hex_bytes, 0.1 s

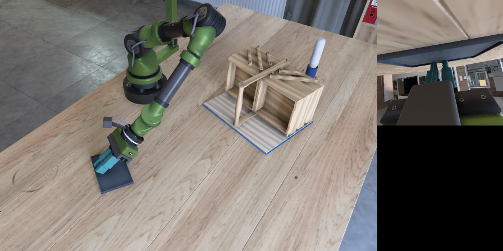R -258 750 603, -71 61 -35, 44 0 -90, 12. Camera 1533, 0 69 72, 100 -1 0

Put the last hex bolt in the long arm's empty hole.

800800800800800800FFF
